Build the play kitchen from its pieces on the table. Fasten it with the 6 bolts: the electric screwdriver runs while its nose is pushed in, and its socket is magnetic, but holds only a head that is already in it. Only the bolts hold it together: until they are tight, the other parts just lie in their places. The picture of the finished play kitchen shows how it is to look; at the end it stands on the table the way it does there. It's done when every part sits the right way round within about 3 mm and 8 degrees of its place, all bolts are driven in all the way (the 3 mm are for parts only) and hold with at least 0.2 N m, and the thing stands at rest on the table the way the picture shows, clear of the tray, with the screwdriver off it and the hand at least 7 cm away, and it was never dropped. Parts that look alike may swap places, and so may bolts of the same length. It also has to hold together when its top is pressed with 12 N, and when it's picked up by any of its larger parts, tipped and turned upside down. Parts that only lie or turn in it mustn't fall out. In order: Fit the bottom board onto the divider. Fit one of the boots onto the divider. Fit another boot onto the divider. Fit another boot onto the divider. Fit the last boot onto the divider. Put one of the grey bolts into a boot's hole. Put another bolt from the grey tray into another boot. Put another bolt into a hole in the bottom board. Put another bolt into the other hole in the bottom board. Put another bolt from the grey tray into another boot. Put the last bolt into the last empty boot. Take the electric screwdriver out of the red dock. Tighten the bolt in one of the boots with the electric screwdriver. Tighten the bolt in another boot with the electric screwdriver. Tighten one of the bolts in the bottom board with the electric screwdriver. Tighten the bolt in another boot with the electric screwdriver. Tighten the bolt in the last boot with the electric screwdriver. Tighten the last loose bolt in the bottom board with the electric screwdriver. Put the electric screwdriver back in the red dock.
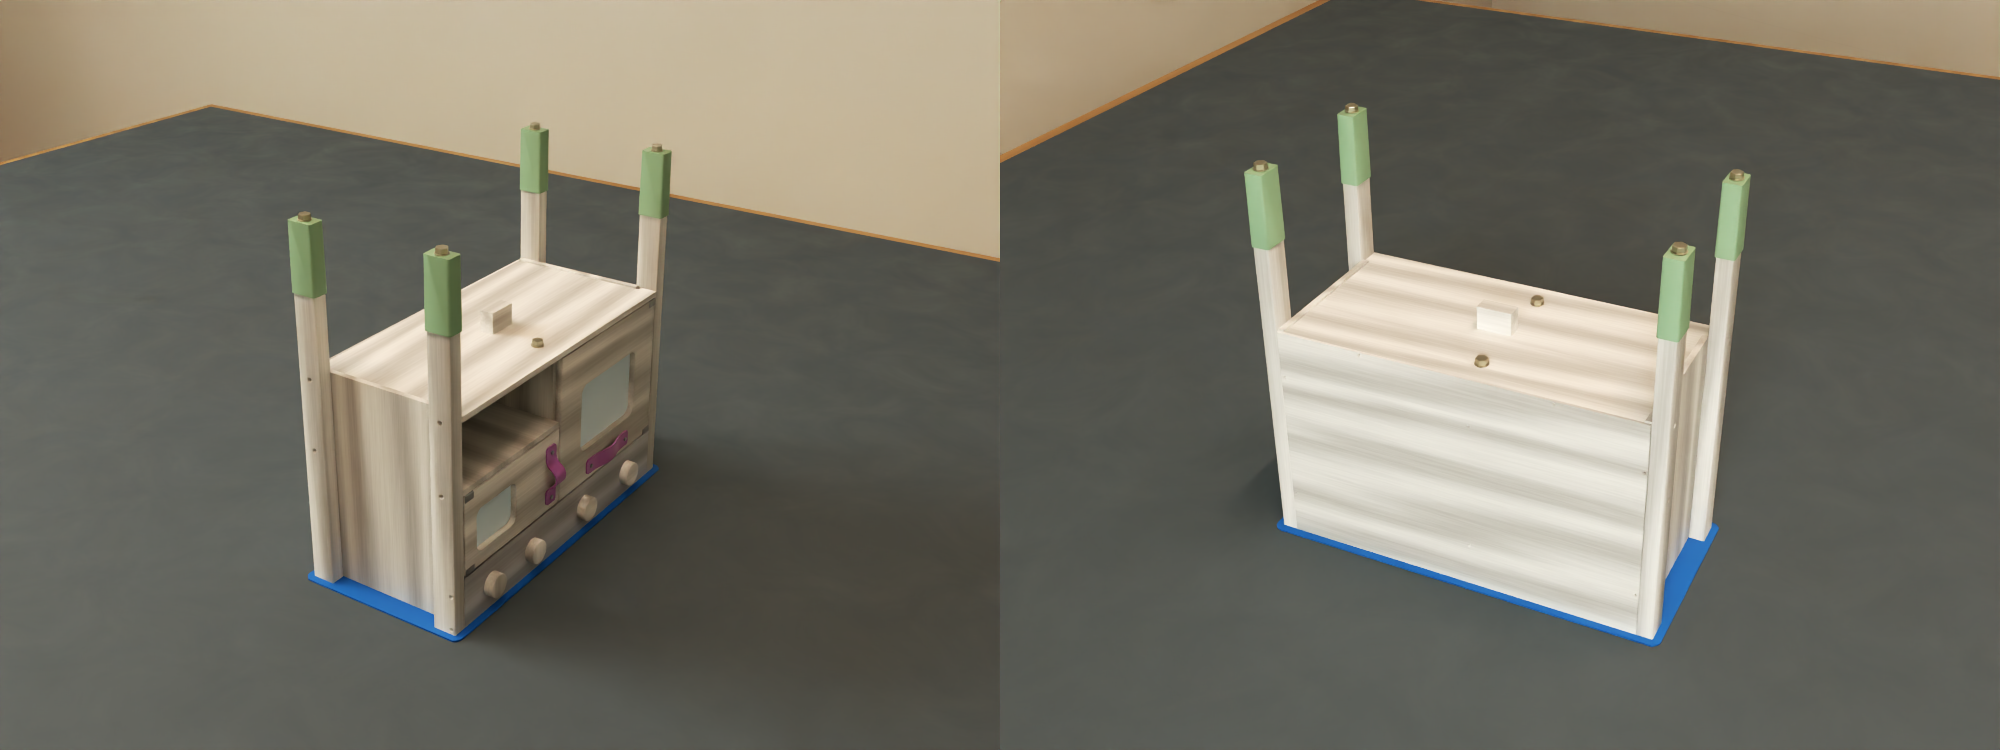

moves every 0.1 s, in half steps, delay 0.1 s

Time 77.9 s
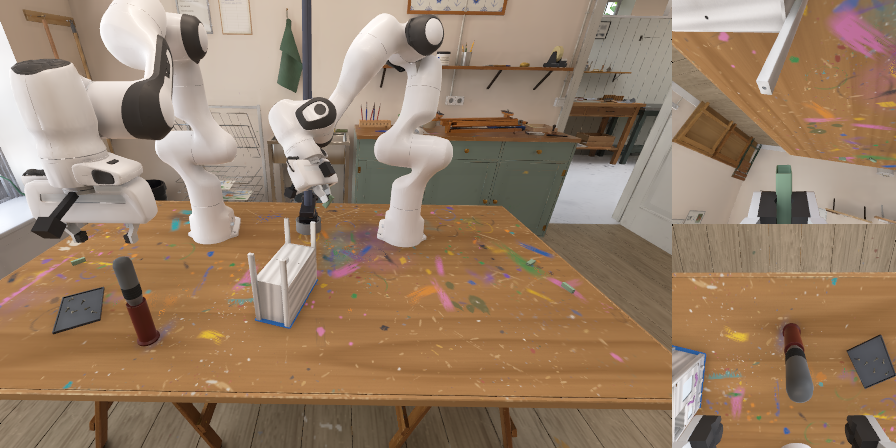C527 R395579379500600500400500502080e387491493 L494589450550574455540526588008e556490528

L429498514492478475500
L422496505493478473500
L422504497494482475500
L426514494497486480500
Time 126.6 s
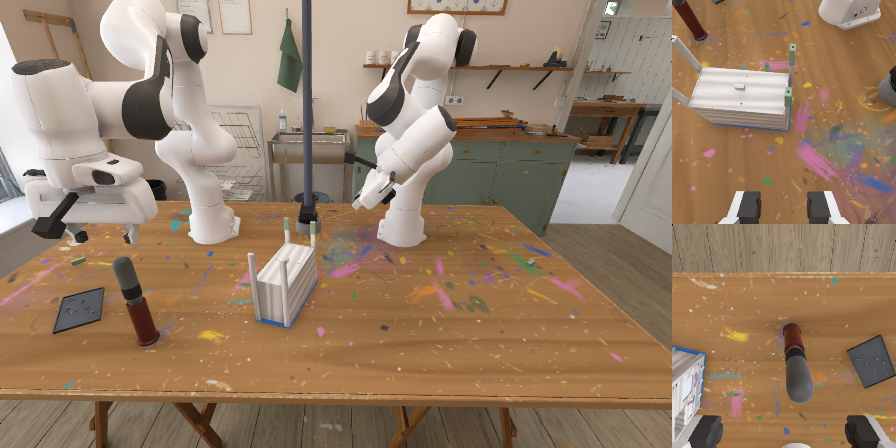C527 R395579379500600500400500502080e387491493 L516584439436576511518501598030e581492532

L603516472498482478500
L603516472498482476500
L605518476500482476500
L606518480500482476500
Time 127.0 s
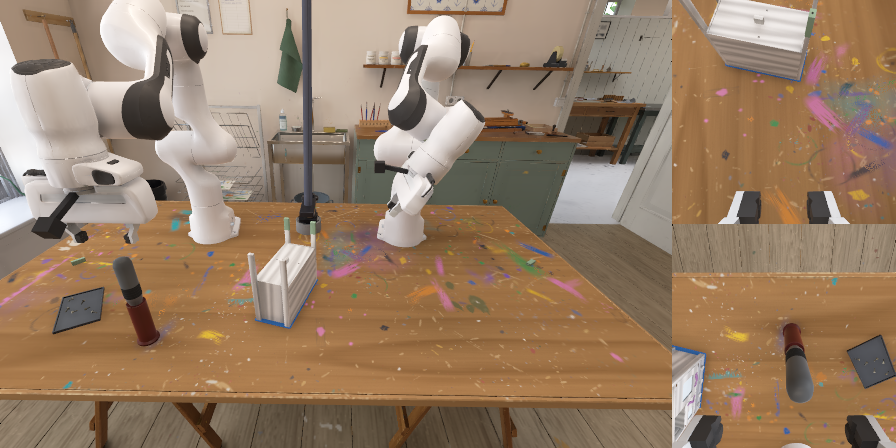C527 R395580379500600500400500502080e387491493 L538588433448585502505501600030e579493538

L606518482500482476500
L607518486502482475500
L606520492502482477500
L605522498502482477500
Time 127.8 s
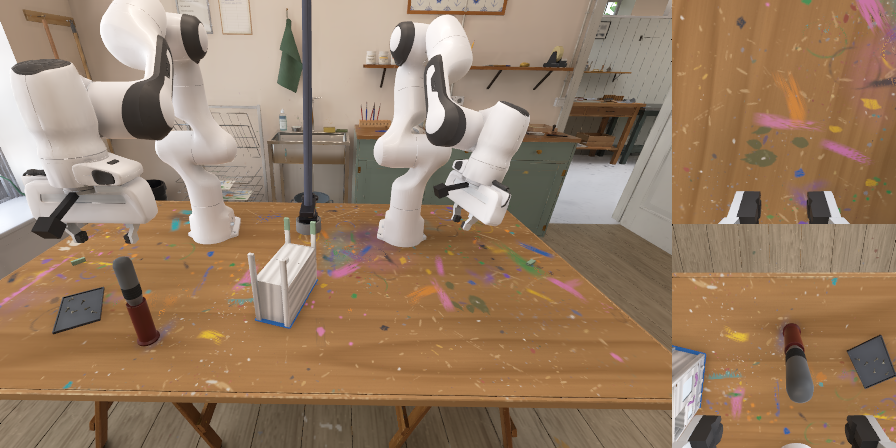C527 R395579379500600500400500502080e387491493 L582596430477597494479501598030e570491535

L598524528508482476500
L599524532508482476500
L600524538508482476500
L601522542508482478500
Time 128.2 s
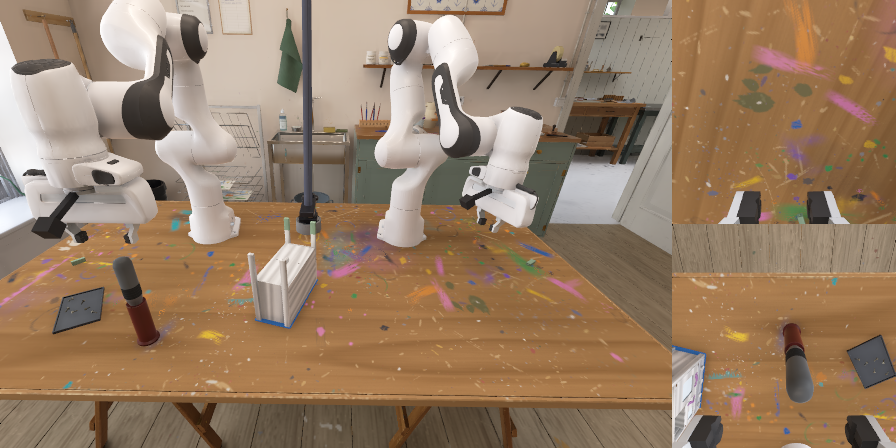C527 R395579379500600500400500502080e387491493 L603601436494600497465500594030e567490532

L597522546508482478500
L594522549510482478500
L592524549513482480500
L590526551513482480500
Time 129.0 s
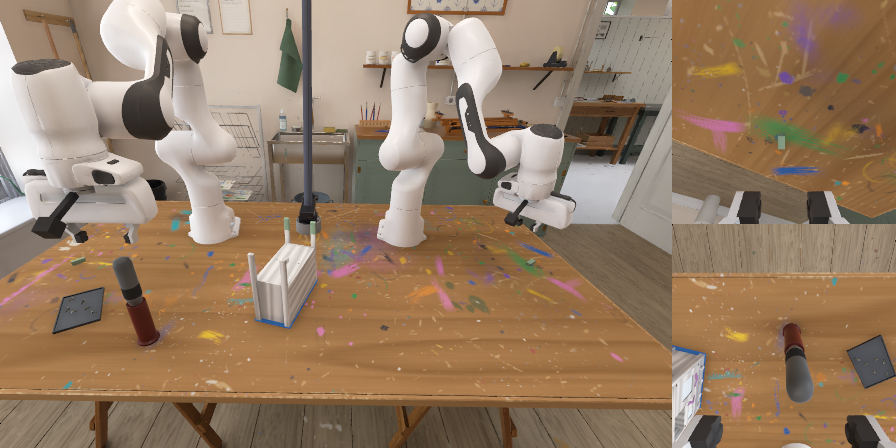C527 R395579379500600500400500502080e387491493 L643611456520597513443500582030e570488516

L575560548508490488500
L566568541507492491500
L552574532505494495500
L538574522504496497500
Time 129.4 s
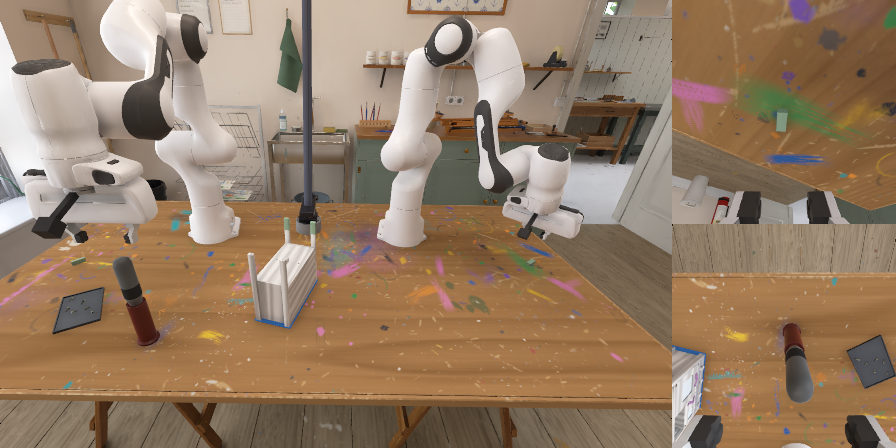C527 R395579379500600500400500502080e387491493 L658624465526595520437500578030e584490503

L522566512
L512554508
L505538503
L500524502
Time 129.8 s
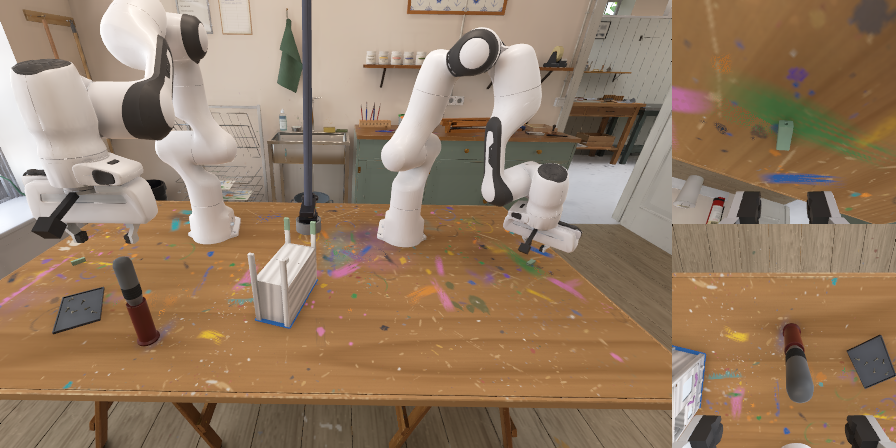C527 R395579379500600500400500502080e387491493 L663637467526594522436500577030e596496492

L500510500
hold
hold
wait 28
L502502502500500498500e505500503
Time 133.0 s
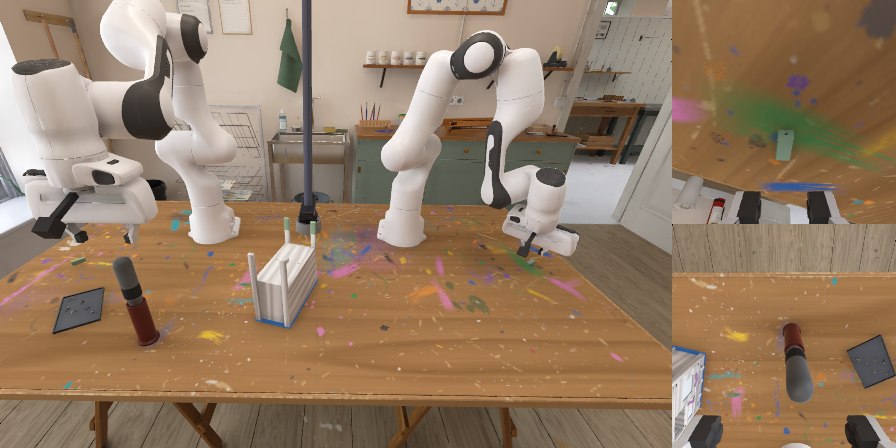C527 R395579379500600500400500502080e387491493 L663639467526594521436500577030e598498490

L505506503501502496500
L505512505505502493500
L503516506510504488500
L505518507515506483500
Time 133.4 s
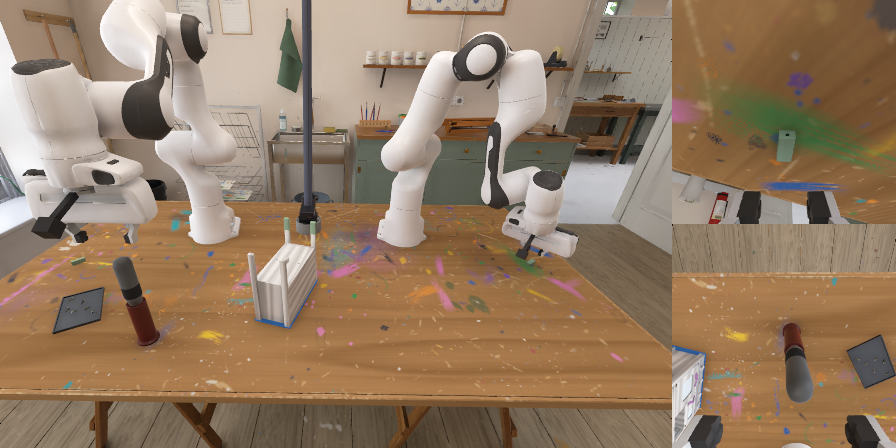C527 R395579379500600500400500502080e387491493 L663640468530592523437501578030e599499489

L507520505519508479500
L507520505518508477500
L505518505517506479500
L505516503515506481500
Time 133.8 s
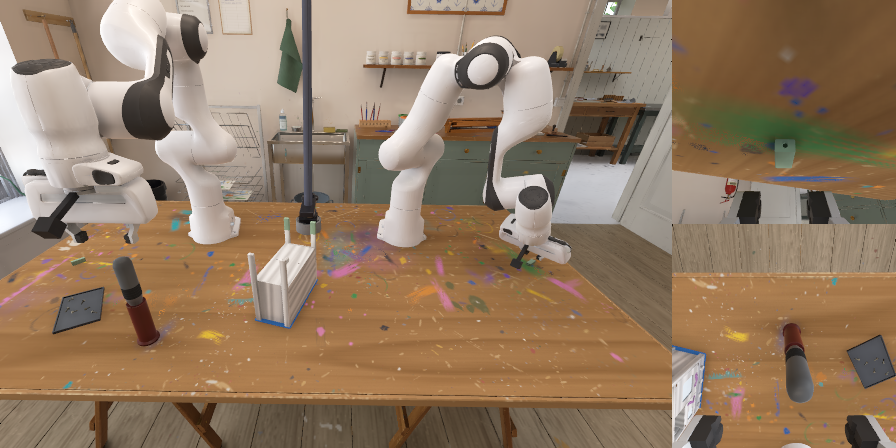C527 R395579379500600500400500502080e387491493 L665645469546583532442501581030e600503480

L500518502513506483500
L500518502510504486500
L500518502
L500518500
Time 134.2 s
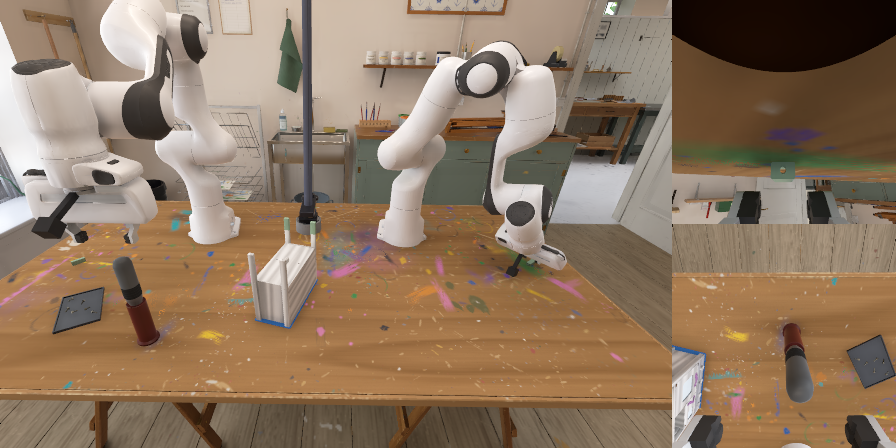C527 R395579379500600500400500502080e387491493 L665649470556575536444501583030e599506473

L500514500
L502508498
hold
L500502500
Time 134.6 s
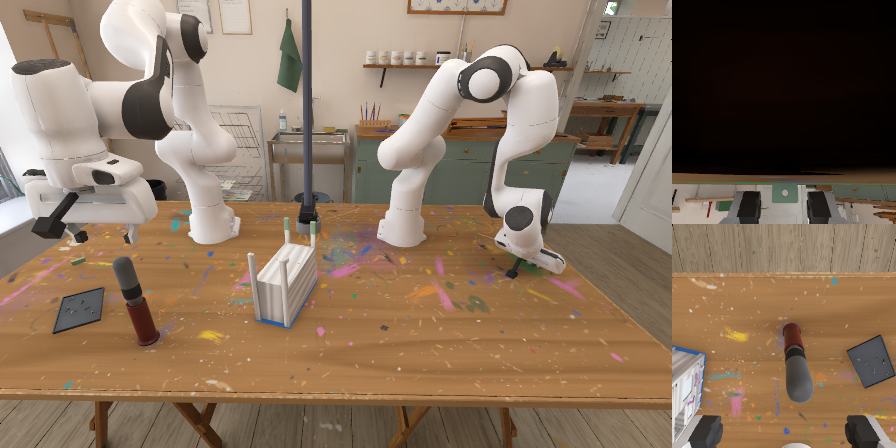C527 R395579379500600500400500502080e387491493 L665651469556574537444501583030e601509471

L500500500500500500470
hold
hold
hold
hold
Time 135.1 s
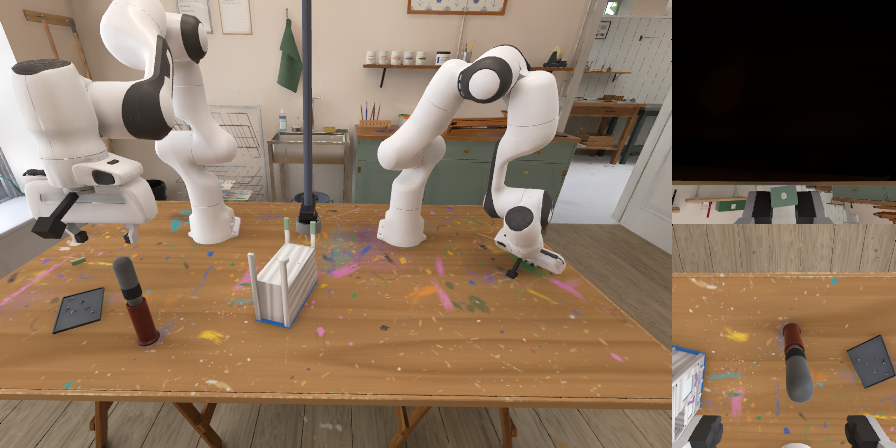C527 R395579379500600500400500502080e387491493 L665651469556574537444501583014e601509471

hold
hold
hold
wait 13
L500494500
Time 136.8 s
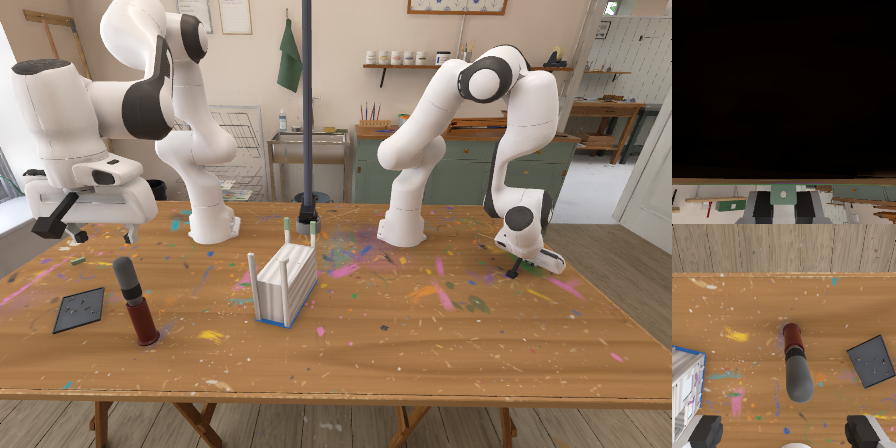C527 R395579379500600500400500502080e387491493 L665651469556574537444501583013e601509471

L500482500
L500462500
L498438502502500500500
L493418497502502500500
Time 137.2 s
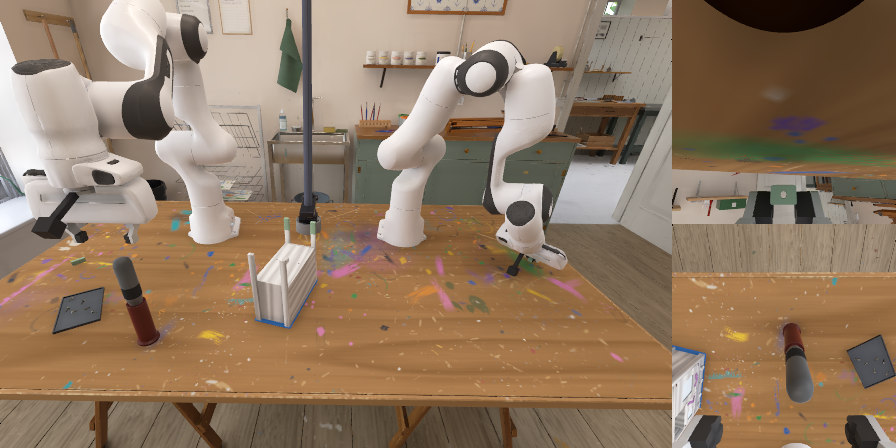C527 R395580379500600500400500502080e387491493 L665645470556574537445500583013e599506474

L486408488504504499500
L469414475506506499500
L448430458508510499500
L432446445510512496500
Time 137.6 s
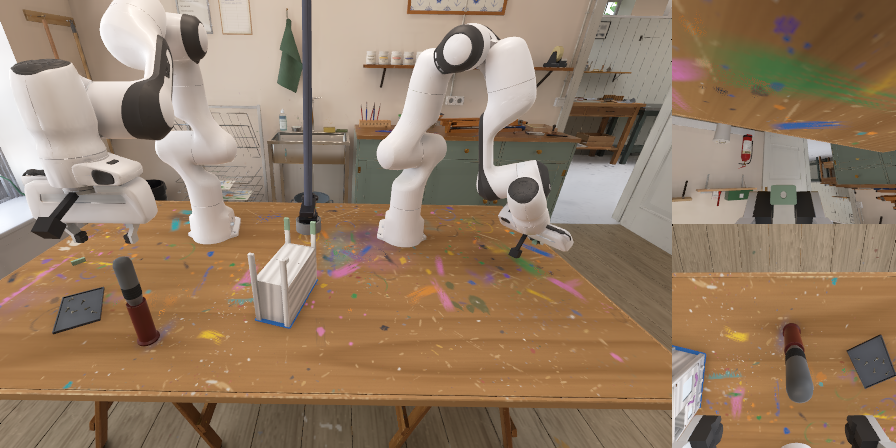C527 R395579379500600500400500502080e387491493 L661627466558573536448498586013e588494490

L424456438511514496500
L422462436514518500500
L422468436514520502500
L422470436516520501500
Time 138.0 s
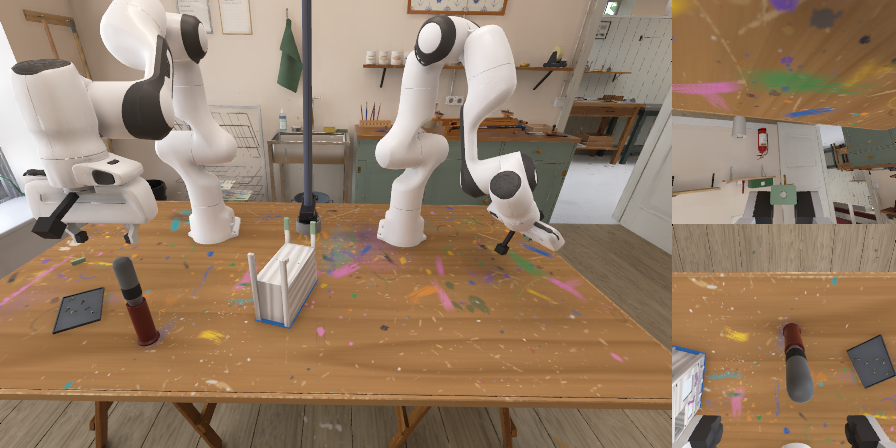C527 R395579379500600500400500502080e387491493 L645618453563569535459491591013e579490499

L420472435519520503500
L417474433519520505500
L416476435517520507500
L416478437518520509500
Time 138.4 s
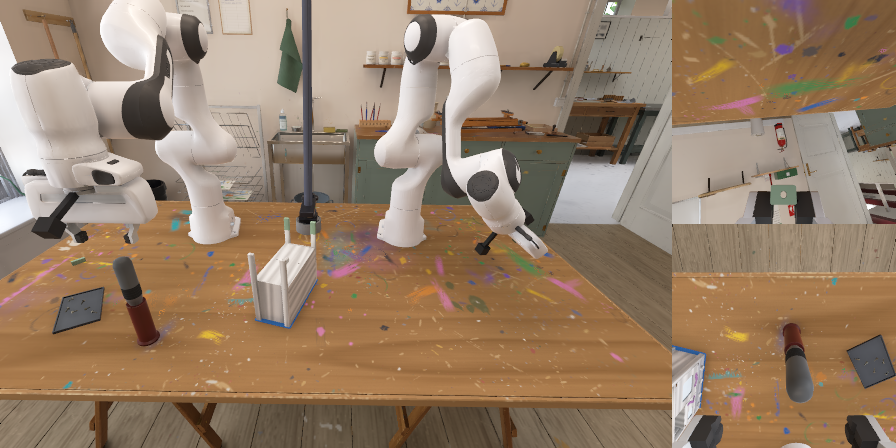C527 R395579379500600500400500502080e387491493 L627612440567566534474478594013e573489500

L418478439518520511500
L416480439517520513500
L415480440517520515500
L415480440517520517500
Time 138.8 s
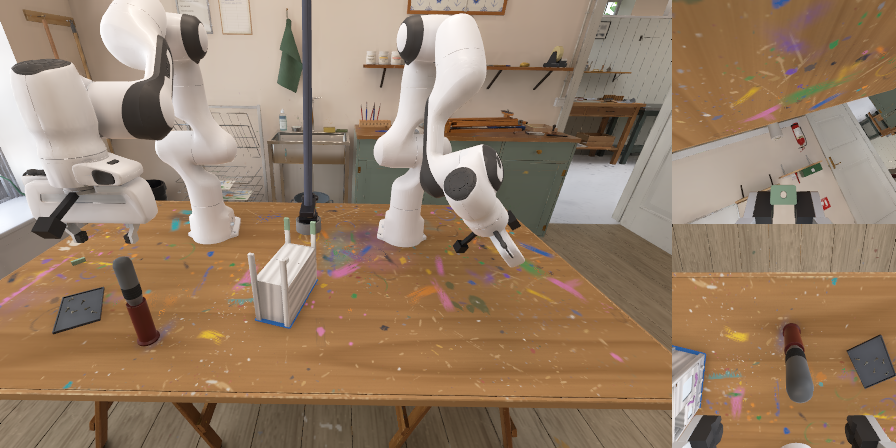C527 R395579379500600500400500502080e387491493 L609607428566568533491464593013e569489497

L419480443518518519500
L422480448518518521500
L421480453516520524500
L419480455516520524500
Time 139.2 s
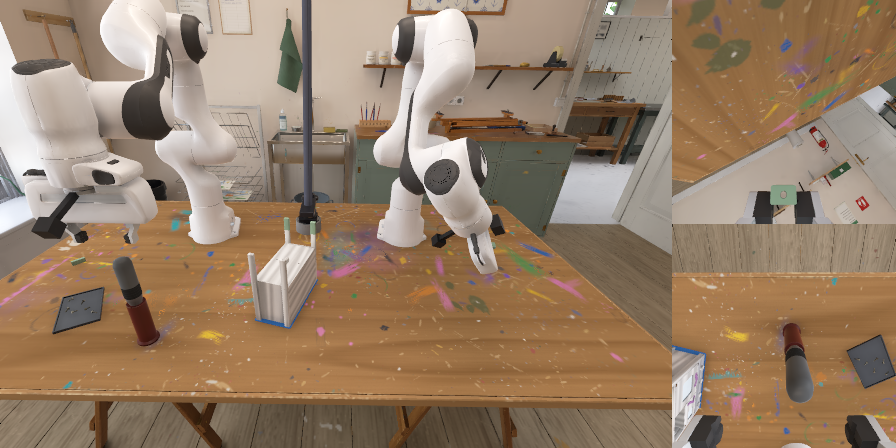C527 R395579379500600500400500502080e387491493 L591603416561572533510452587013e566490493

L420480457516520524500
L423482463516522524500
L425484466514522524500
L428484470515522526500
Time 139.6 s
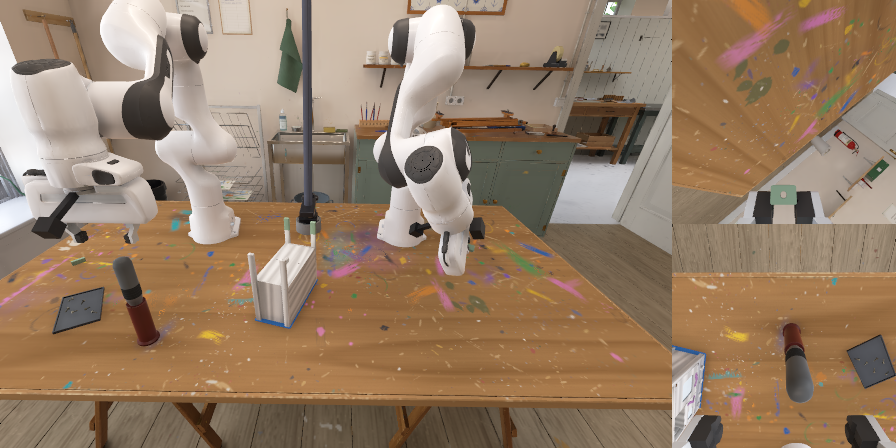C527 R395579379500600500400500502080e387491493 L574598408553578533533445577013e563491490

L430484471515520526500
L432484473515520526500
L431484475515522526500
L431486479515522526500
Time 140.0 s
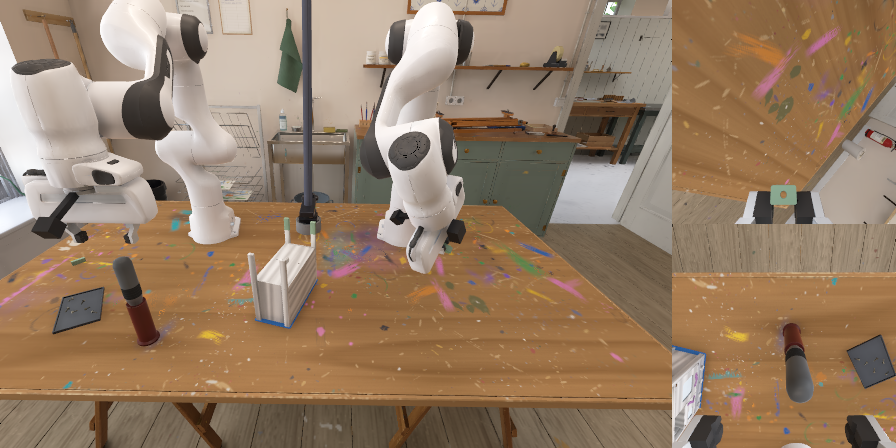C527 R395579379500600500400500502080e387491493 L559595402543583534555446563013e560492486

L432488481513522526500
L434490483513522526500
L435490487513524526500
L436490491513524526500
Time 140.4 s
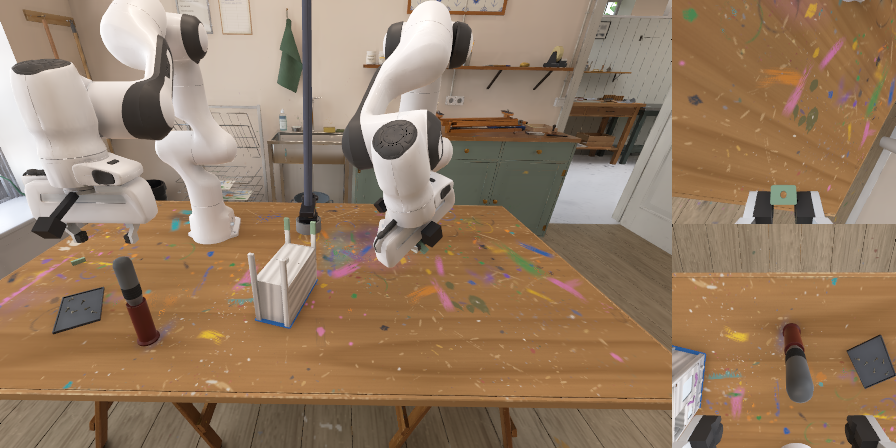C527 R395579379500600500400500502080e387491493 L544592399533587537575452547013e558494483

L436490491513524526500
L438490492513522526500
L438488494512524524500
L440486496512524524500
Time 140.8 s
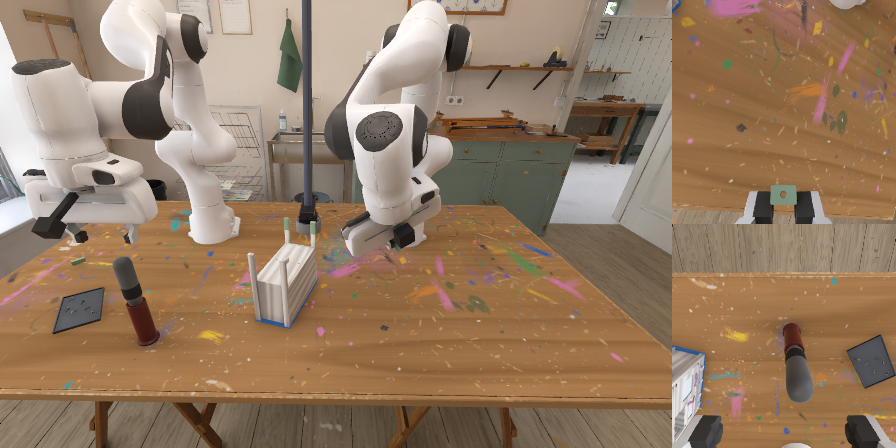C527 R395579379500600500400500502080e387491493 L531589398523589540589465527013e557495480

L441488498513524526500
L440488496513522526500
L438488496513524526500
L435488499511524527500
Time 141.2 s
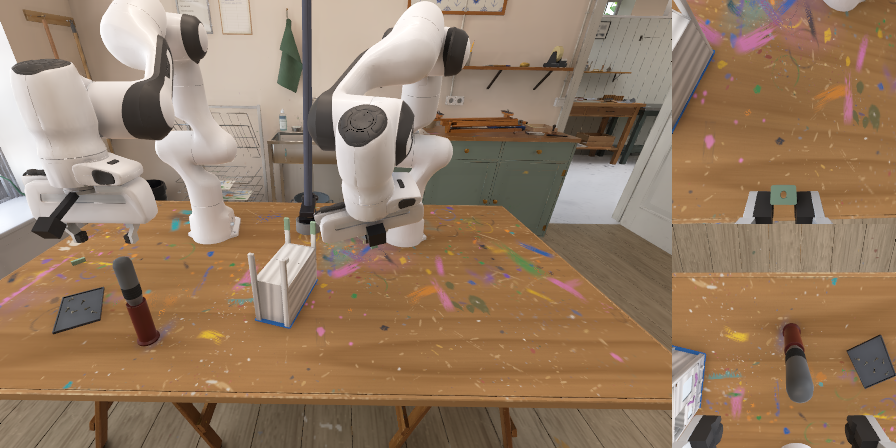C527 R395579379500600500400500502080e387491493 L518586397514588545598481507013e555497476

L433490499511524527500
L427490500513524526500
L419492500512522524500
L411494501510522525500
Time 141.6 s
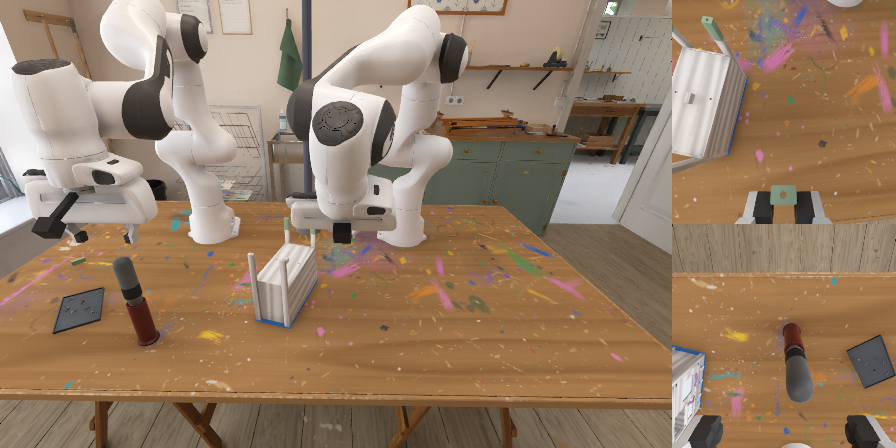C527 R395579379500600500400500502080e387491493 L503584397506586551599501488013e552501471

L401502503510520523500
L401510505507516519500
L408524510506512513500
L429534510504508510500
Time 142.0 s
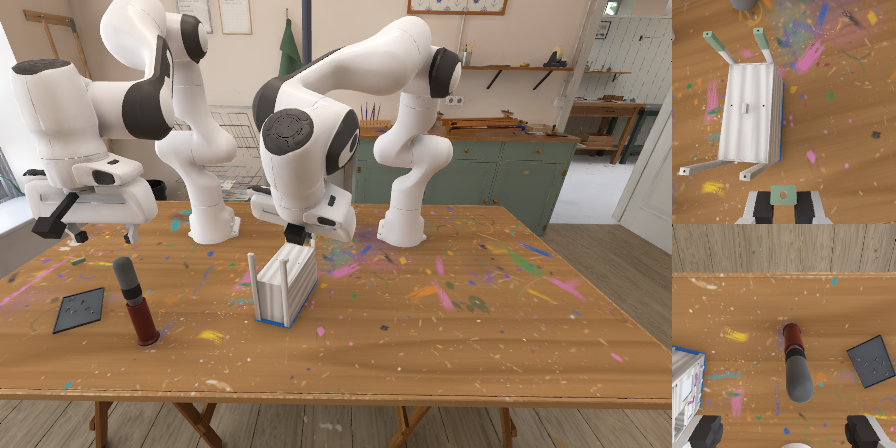C527 R395579379500600500400500502080e387491493 L483585398501583556595516475013e547507463

L453544512
L477542510
L491536508498500502500
L499524504
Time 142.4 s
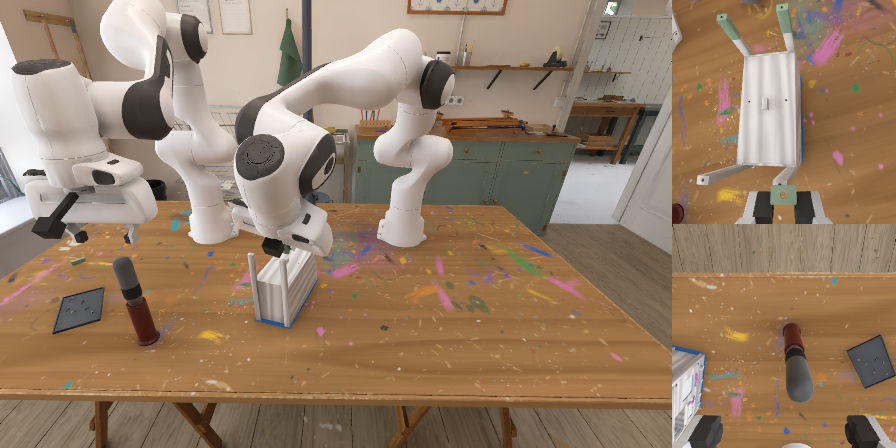C527 R395579379500600500400500502080e387491493 L474593400500582557594519472013e543512459

hold
hold
L500498500
hold
